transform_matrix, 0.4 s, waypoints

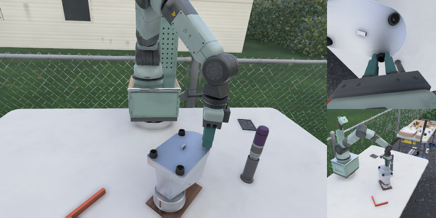R 474 145 211, 0 -1 -100, -96 29 -1, 22. Camera 923 -43 551, -89 10 -45, 9 100 4
matrix: -0.286 -0.958 0.005 0.474 -0.958 0.286 -0.008 0.145 0.006 -0.007 -1.000 0.211; gripper: 0.022

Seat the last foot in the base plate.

matrix: -0.285 -0.959 -0.001 0.473 -0.959 0.285 -0.006 0.144 0.006 0.000 -1.000 0.205; gripper: 0.000
